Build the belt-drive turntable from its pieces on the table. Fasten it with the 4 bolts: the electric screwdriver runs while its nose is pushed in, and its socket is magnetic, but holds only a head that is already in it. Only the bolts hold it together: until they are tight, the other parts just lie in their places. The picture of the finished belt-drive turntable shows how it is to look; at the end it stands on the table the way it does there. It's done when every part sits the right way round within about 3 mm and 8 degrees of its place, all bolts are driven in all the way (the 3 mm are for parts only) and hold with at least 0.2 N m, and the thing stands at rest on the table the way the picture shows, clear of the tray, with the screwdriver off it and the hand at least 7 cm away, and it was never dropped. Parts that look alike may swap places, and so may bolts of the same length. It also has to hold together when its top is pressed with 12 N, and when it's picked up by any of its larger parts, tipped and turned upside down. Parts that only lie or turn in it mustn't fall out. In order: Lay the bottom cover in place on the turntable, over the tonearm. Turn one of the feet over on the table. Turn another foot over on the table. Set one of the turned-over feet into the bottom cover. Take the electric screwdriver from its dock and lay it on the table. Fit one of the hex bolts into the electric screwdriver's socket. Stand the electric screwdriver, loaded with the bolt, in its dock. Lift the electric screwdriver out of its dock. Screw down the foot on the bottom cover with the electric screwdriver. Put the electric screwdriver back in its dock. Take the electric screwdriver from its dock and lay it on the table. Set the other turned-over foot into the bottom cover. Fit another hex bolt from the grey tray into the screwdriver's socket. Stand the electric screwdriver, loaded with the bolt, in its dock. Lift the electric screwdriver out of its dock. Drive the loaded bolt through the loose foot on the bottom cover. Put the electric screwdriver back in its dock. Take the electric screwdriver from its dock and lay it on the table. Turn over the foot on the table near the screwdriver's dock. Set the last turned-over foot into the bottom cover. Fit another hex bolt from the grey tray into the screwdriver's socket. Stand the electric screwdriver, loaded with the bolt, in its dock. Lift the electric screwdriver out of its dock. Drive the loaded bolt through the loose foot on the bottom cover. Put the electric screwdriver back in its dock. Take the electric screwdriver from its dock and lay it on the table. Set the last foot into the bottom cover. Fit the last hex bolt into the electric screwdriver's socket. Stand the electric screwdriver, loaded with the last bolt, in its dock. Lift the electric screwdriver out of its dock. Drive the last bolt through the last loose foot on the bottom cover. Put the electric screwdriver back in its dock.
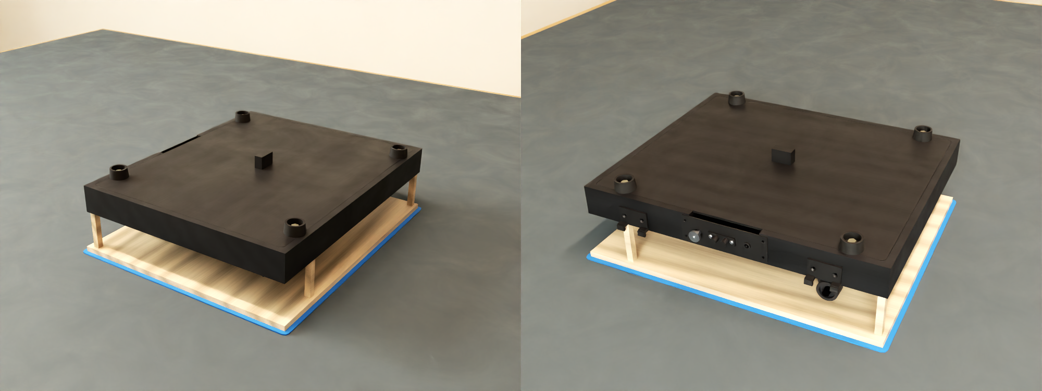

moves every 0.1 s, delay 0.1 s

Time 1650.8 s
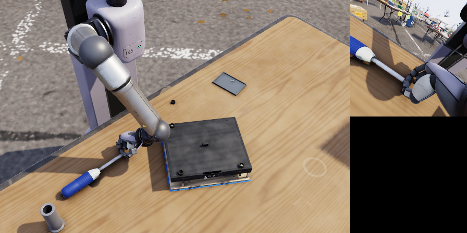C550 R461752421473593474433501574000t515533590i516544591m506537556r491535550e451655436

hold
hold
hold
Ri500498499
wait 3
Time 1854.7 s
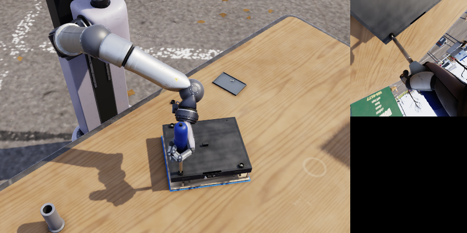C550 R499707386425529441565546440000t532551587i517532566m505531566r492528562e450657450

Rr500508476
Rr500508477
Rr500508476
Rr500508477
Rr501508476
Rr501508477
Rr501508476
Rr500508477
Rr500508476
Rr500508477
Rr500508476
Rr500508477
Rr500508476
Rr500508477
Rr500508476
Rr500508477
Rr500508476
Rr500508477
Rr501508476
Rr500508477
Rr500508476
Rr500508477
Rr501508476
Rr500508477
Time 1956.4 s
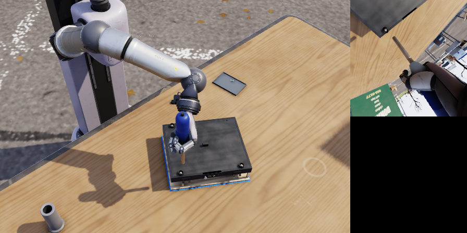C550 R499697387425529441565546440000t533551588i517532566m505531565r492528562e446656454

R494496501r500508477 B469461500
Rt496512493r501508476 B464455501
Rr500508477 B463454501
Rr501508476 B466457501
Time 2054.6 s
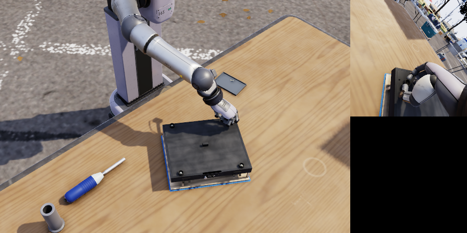C550 R547735444498600510587506452006t514525591i515550592m505536560r491534553e470681498

B499505500
B498511500
B497512500
hold
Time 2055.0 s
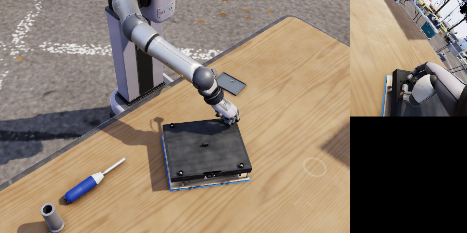C550 R549735446498600510587506452006t514525591i515550592m505536560r491534553e472681501

hold
hold
hold
hold
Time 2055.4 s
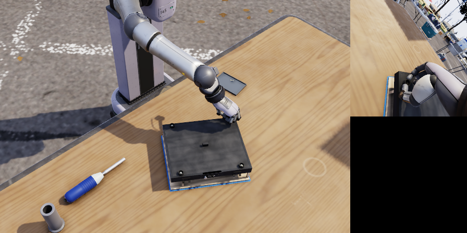C550 R549736446499599510587506452006t514525591i515550592m505536560r491534553e472681501

hold
hold
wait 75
R500500501
R500504501
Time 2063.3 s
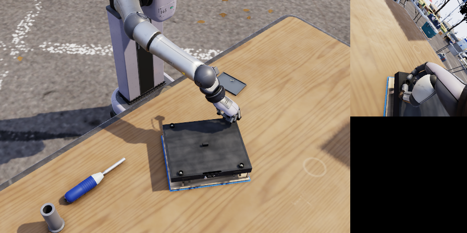C550 R549735447498600510587506452006t514525591i515550592m505536560r491534553e472681501

R500508501e500509500
R500509501
hold
hold
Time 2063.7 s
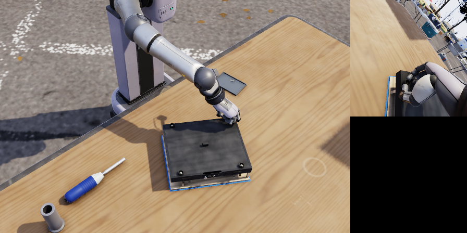C550 R549738446498600510587506452006t514525591i515550592m505536560r491534553e472684501

hold
hold
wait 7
Rt500501500i500499500
Rt500499500i500501500
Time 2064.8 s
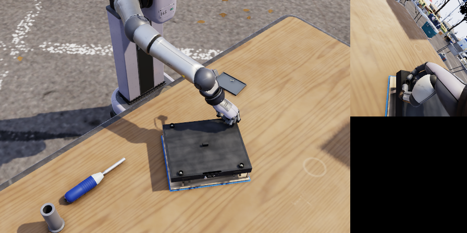C550 R549738446499600510587506452006t514525591i515550592m505536560r491534553e472684501

Rt500497500i500505500
Rt499492500i499511500m500500501r500500501
Rt500494500m500500502r500500502
hold
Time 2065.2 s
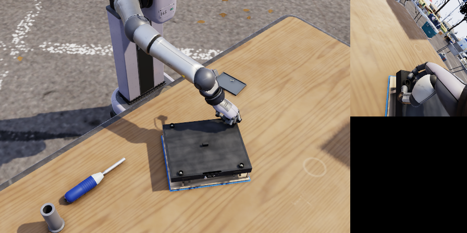C550 R549738446498600510587506452017t514518591i514559592m505536561r491534554e472684501

Ri499502500
Rm500500501r500500501
hold
hold
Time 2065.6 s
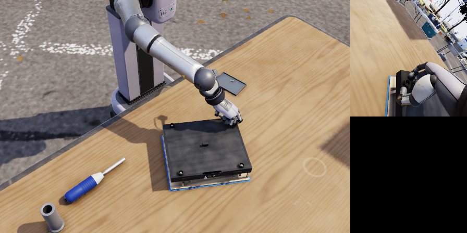C550 R549738446499600510587506452018t514518591i514561592m505536562r491534555e472684501

hold
hold
hold
hold
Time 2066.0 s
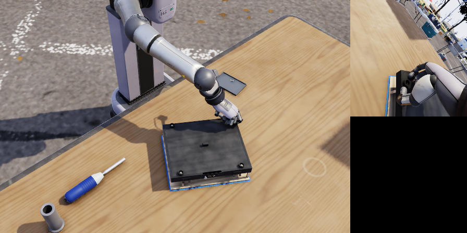C550 R549738446499600510587506452018t514518591i514561592m505536562r491534555e472684501

hold
hold
hold
hold
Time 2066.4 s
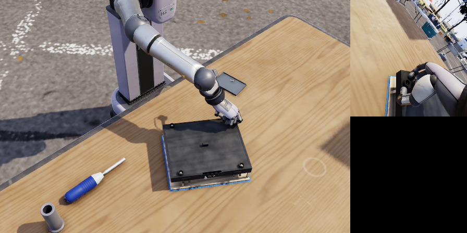C550 R549738446499600510587506452018t514518591i514561592m505536562r491534555e472684501

R500496502
R500491502
R500485501e500488500
R500483501
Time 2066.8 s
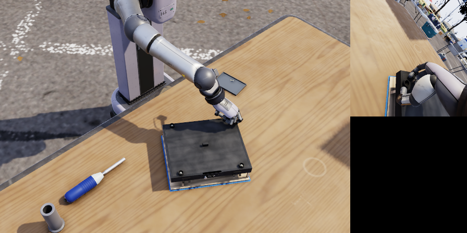C550 R549736447498600510587506452018t514518591i514561592m505536562r491534555e472683501

R500486501
hold
hold
hold
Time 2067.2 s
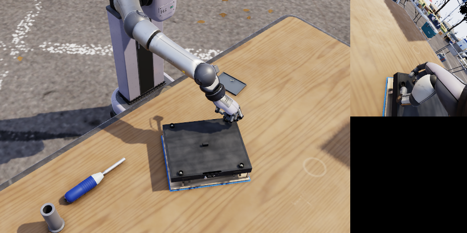C550 R549733447498600510587506452018t514518591i514561592m505536562r491534555e472680501

hold
hold
hold
hold
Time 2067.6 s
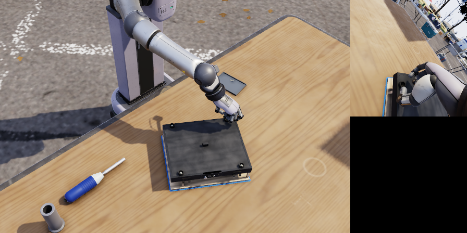C550 R549733447498600510587506452018t514518591i514561592m505536562r491534555e472680501

hold
hold
hold
hold
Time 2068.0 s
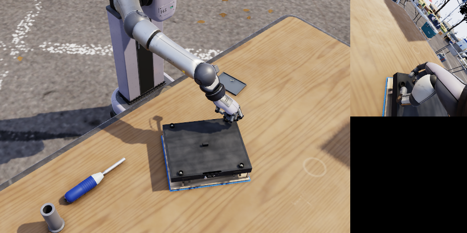C550 R549733447498600510587506452018t514518591i514561592m505536562r491534555e472680501

hold
hold
hold
hold
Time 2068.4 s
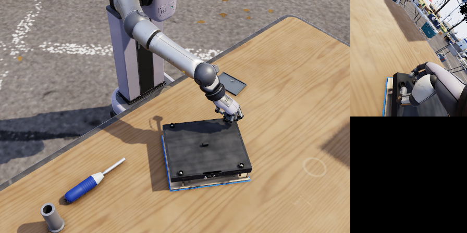C550 R549733447498600510587506452018t514518591i514561592m505536562r491534555e472680501

hold
hold
hold
hold
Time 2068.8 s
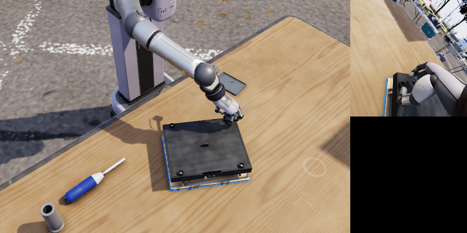C550 R549733447498600510587506452018t514518591i514561592m505536562r491534555e472680501

hold
hold
hold
hold
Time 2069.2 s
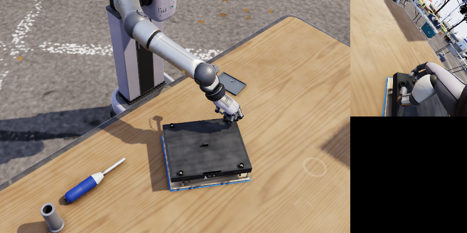C550 R549733447498600510587506452018t514518591i514561592m505536562r491534555e472680501

hold
hold
hold
hold
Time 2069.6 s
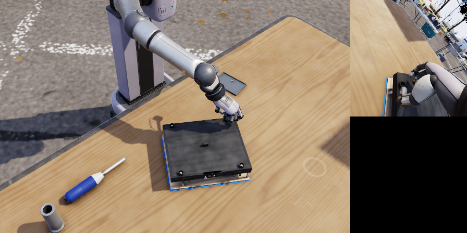C550 R549733447498600510587506452018t514518591i514561592m505536562r491534555e472680501

hold
hold
hold
hold
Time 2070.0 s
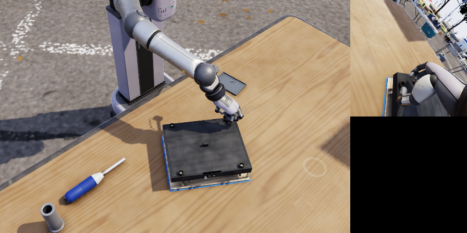C550 R549733447498600510587506452018t514518591i514561592m505536562r491534555e472680501

hold
hold
hold
hold
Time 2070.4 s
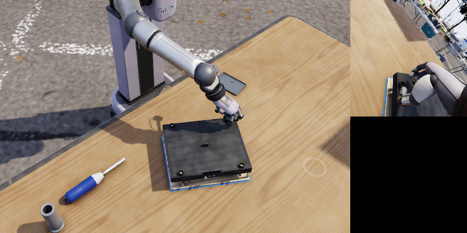C550 R549733447498600510587506452018t514518591i514561592m505536562r491534555e472680501

hold
hold
hold
hold
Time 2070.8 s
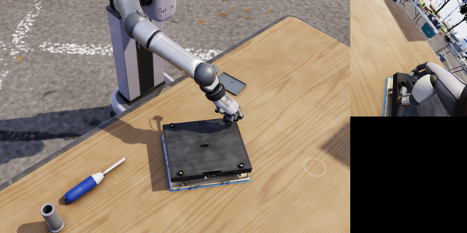C550 R549733447498600510587506452018t514518591i514561592m505536562r491534555e472680501

hold
hold
hold
hold
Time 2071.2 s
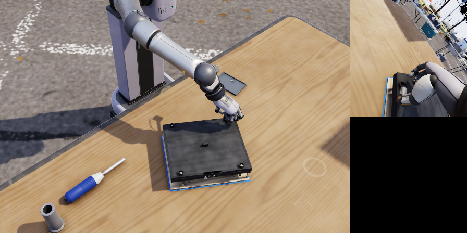C550 R549733447498600510587506452018t514518591i514561592m505536562r491534555e472680501

hold
hold
hold
hold
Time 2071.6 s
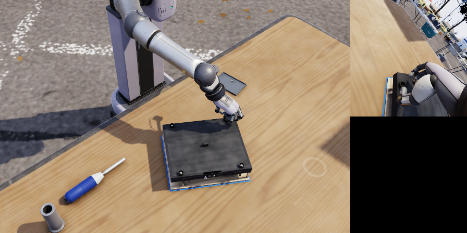C550 R549733447498600510587506452018t514518591i514561592m505536562r491534555e472680501

hold
hold
hold
hold
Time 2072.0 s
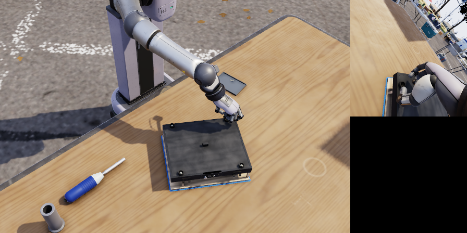C550 R549733447498600510587506452018t514518591i514561592m505536562r491534555e472680501

hold
hold
hold
hold
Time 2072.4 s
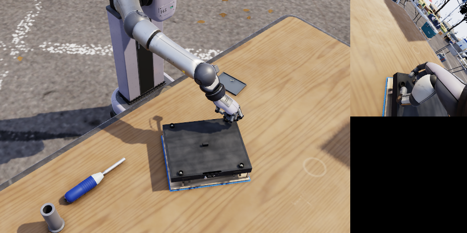C550 R549733447498600510587506452018t514518591i514561592m505536562r491534555e472680501

hold
hold
hold
hold
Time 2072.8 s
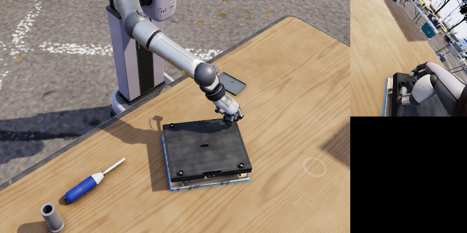C550 R549733447498600510587506452018t514518591i514561592m505536562r491534555e472680501

hold
hold
hold
hold
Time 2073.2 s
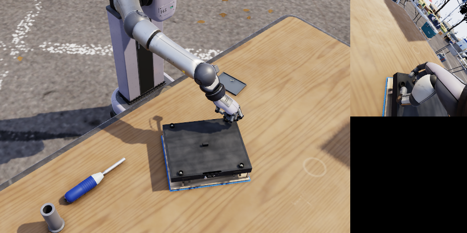C550 R549733447498600510587506452018t514518591i514561592m505536562r491534555e472680501

hold
hold
hold
hold
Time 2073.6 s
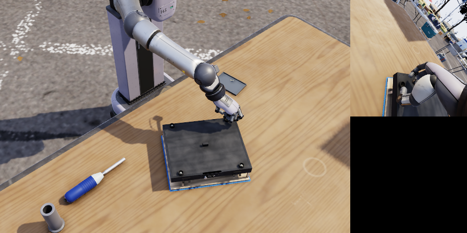C550 R549733447498600510587506452018t514518591i514561592m505536562r491534555e472680501

hold
hold
hold
hold
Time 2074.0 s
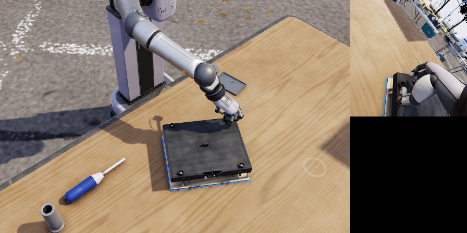C550 R549733447498600510587506452018t514518591i514561592m505536562r491534555e472680501

hold
hold
hold
hold
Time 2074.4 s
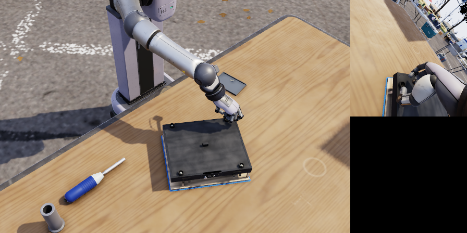C550 R549733447498600510587506452018t514518591i514561592m505536562r491534555e472680501

hold
hold
hold
hold
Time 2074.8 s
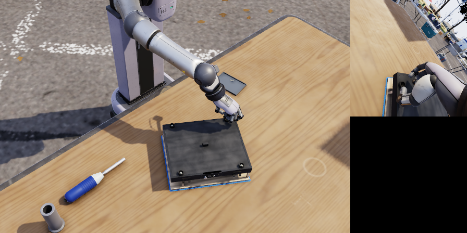C550 R549733447498600510587506452018t514518591i514561592m505536562r491534555e472680501

hold
hold
hold
hold
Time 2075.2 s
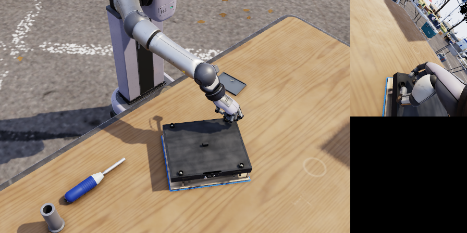C550 R549733447498600510587506452018t514518591i514561592m505536562r491534555e472680501

hold
hold
hold
hold
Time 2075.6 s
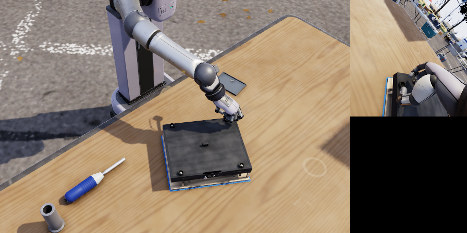C550 R549733447498600510587506452018t514518591i514561592m505536562r491534555e472680501

hold
hold
hold
hold
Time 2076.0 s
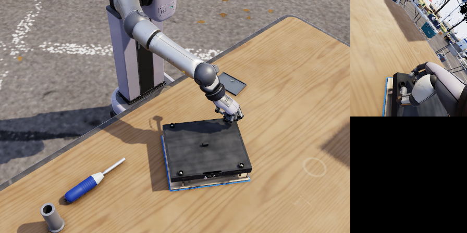C550 R549733447498600510587506452018t514518591i514561592m505536562r491534555e472680501

hold
hold
hold
hold
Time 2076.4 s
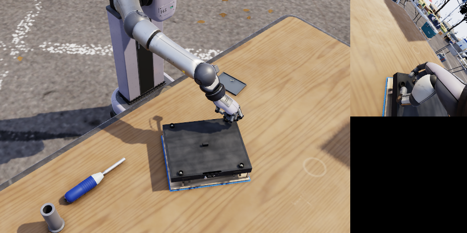C550 R549733447498600510587506452018t514518591i514561592m505536562r491534555e472680501

hold
hold
hold
hold
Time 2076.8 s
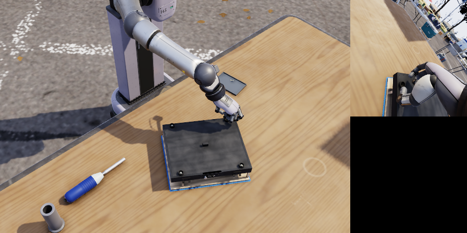C550 R549733447498600510587506452018t514518591i514561592m505536562r491534555e472680501

hold
hold
hold
hold
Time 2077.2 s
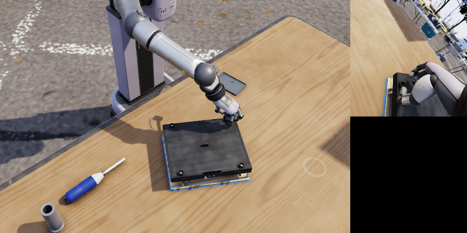C550 R549733447498600510587506452018t514518591i514561592m505536562r491534555e472680501

hold
hold
hold
hold
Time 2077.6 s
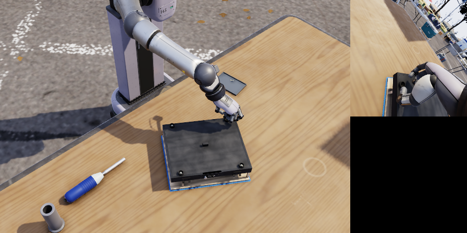C550 R549733447498600510587506452018t514518591i514561592m505536562r491534555e472680501

hold
hold
hold
hold
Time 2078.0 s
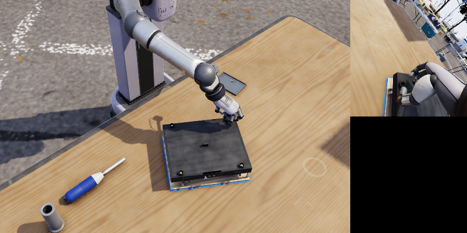C550 R549733447498600510587506452018t514518591i514561592m505536562r491534555e472680501

hold
R501498501
R501494501
R501489502
